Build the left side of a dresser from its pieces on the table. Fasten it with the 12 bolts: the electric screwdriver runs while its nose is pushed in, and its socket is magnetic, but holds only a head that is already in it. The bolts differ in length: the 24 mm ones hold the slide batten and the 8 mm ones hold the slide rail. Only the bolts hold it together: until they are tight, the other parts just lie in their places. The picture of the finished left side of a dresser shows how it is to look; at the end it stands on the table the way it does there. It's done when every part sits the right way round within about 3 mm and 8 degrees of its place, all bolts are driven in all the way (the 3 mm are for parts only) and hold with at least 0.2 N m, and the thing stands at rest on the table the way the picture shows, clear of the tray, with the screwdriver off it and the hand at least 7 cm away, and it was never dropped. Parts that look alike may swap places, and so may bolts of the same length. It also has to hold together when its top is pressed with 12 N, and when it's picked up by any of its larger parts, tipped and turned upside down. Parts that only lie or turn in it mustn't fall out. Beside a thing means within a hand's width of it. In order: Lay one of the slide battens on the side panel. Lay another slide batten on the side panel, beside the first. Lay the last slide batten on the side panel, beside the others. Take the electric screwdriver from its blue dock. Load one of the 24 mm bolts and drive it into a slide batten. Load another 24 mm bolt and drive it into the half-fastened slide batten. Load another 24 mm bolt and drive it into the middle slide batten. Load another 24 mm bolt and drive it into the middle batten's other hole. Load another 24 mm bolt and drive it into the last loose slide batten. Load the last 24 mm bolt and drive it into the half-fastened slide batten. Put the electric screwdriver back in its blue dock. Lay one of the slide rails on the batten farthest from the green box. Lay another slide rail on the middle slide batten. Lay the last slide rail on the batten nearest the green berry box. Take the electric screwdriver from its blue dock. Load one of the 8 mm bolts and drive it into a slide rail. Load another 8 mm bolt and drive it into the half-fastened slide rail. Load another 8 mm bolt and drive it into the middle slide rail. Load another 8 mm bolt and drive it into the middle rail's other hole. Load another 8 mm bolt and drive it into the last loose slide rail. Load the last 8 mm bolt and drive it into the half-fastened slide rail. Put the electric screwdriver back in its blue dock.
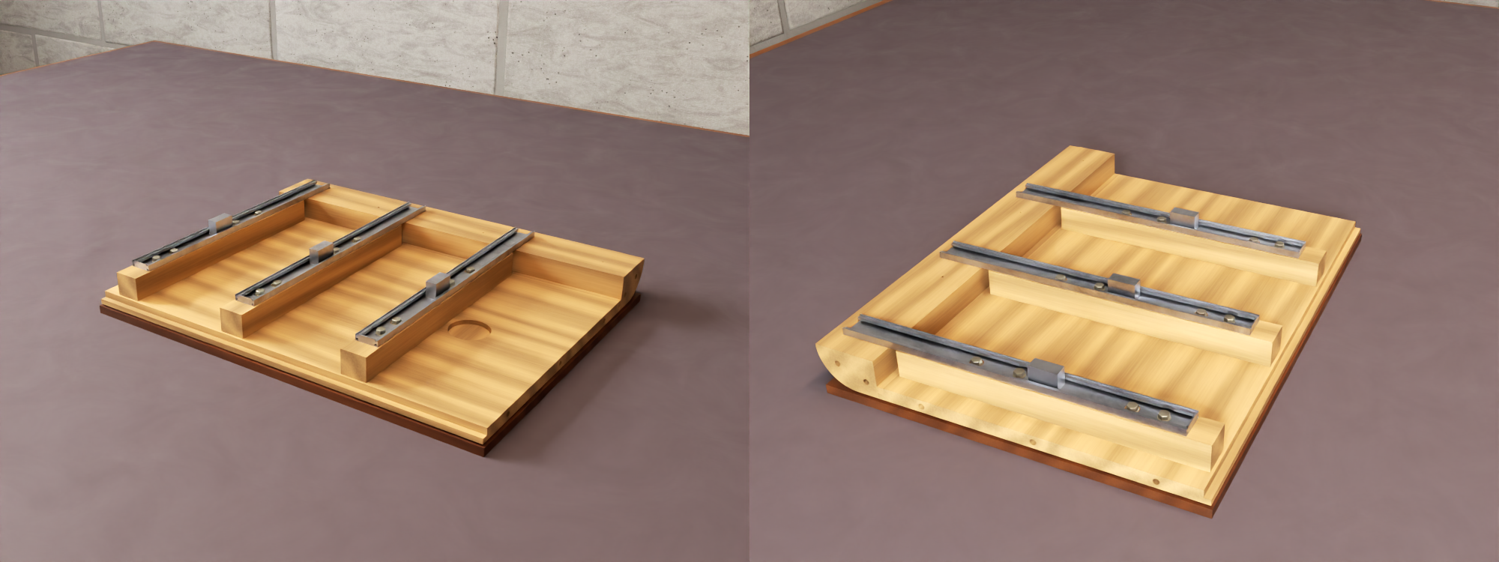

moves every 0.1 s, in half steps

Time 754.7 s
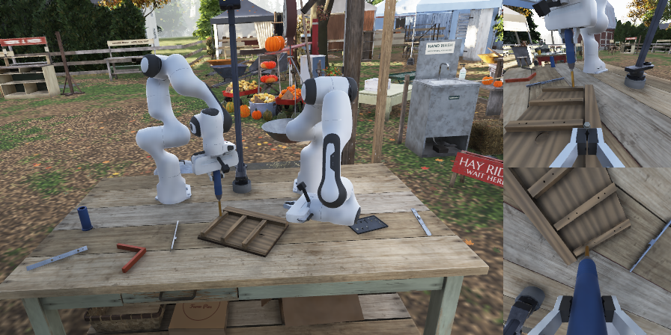C523 R456646578501600501414501449032e396538662 L526670557413506549549500587002e573561587

hold
R498506502
hold
hold
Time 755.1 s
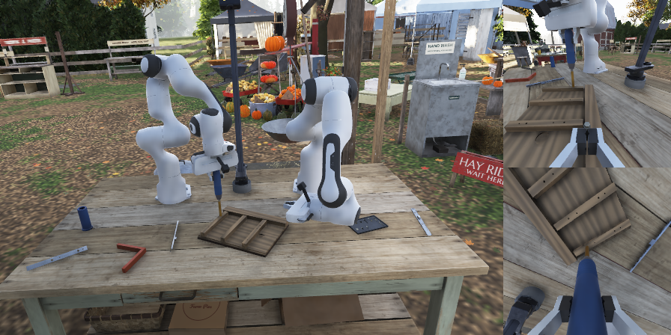C523 R456646578501600500414501449032e395538662 L526670557413506549549500587002e573561587

R500506500
hold
hold
hold
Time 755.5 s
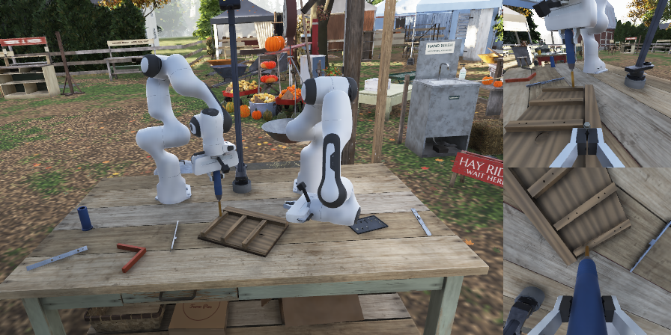C523 R456647578501600500414501449032e396538662 L526670557413506549549500587002e573561587

hold
hold
hold
R500506500
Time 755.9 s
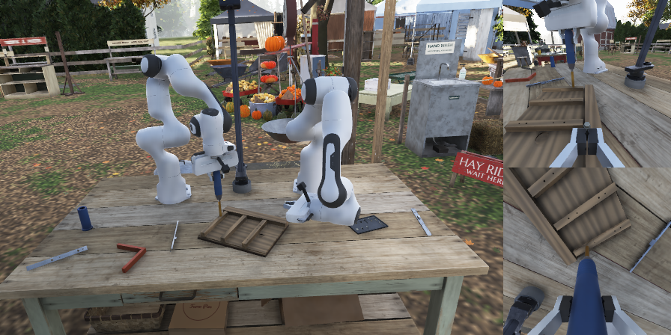C523 R456647578501600500414501449032e396538662 L526670557413506549549500587002e573561587

hold
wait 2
R498506500
R498502500
R500496500
